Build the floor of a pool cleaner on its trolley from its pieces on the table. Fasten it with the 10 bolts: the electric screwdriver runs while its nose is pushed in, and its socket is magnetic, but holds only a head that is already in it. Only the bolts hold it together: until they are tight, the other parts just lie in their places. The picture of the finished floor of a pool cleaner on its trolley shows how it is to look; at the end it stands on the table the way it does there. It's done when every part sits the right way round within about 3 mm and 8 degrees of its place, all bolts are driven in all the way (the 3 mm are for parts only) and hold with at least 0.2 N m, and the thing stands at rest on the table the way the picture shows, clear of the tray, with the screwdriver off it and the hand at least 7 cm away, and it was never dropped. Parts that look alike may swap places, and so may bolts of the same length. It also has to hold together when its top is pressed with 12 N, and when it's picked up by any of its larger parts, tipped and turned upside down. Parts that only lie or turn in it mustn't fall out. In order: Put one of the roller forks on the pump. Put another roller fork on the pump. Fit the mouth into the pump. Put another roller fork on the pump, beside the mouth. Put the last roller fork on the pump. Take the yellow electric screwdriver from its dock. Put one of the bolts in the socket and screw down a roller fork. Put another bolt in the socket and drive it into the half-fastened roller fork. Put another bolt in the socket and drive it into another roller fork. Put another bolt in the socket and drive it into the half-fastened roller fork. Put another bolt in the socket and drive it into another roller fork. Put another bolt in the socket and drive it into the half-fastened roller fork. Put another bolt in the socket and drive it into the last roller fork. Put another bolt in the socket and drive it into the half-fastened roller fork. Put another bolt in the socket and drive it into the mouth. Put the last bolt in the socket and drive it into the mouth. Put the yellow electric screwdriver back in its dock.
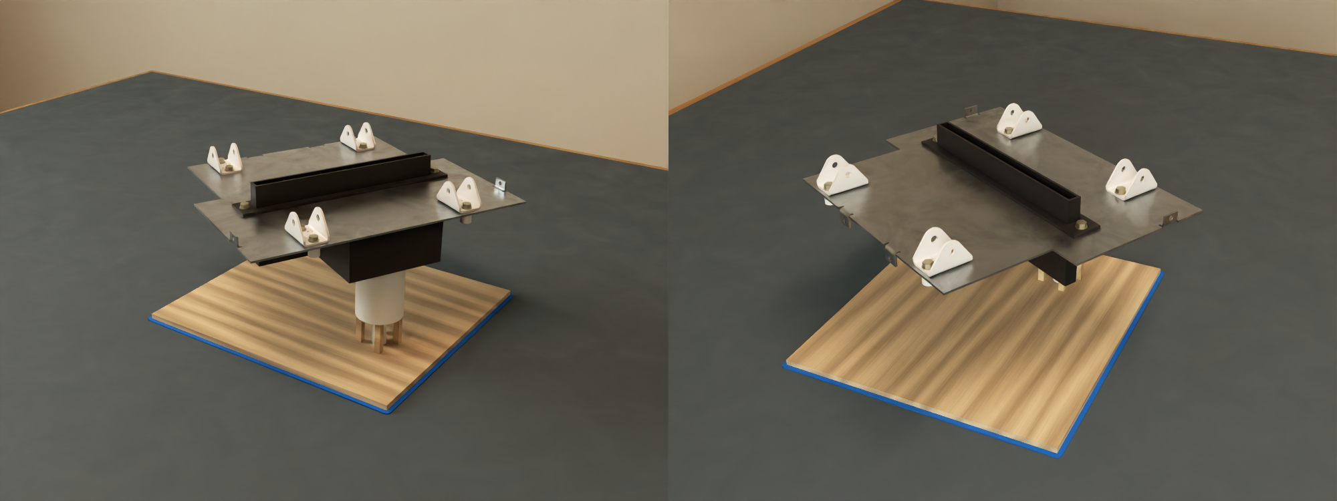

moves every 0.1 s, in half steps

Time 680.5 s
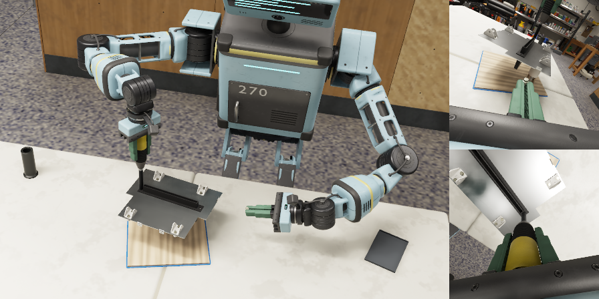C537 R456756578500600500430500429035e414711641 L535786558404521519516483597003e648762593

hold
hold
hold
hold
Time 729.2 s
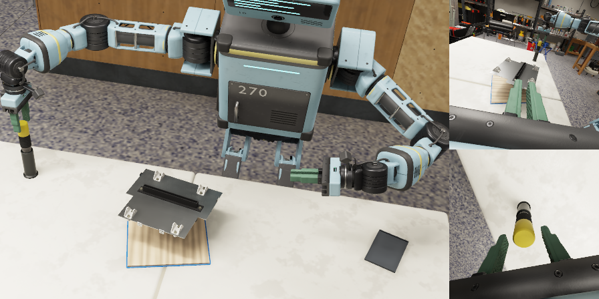C537 R358770625500600500484500401054e408714682 L561746553403517516516499599009e670743597

R500462500
R500476500
R500488500
hold
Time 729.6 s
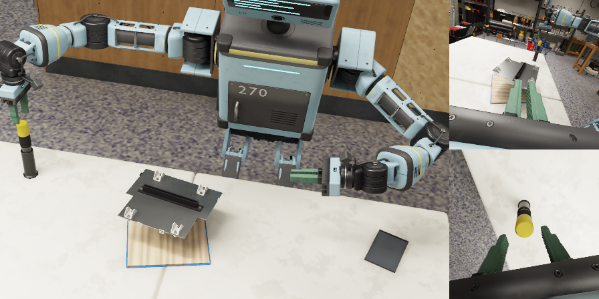C537 R358763625500600500484500401054e408713682 L561746553403517516516499599009e670743597

hold
hold
hold
hold
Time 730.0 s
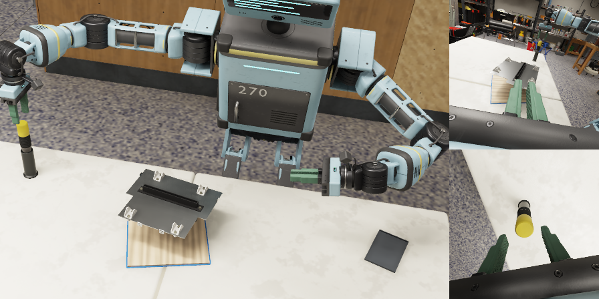C537 R358763625500600500484500401054e408713682 L561746553403517516516499599009e670743597

hold
hold
hold
hold
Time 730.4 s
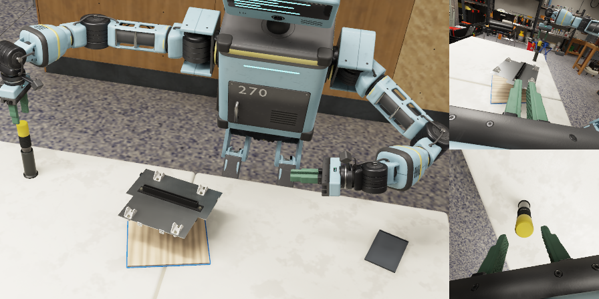C537 R358763625500600500484500401054e408713682 L561746553403517516516499599009e670743597

done
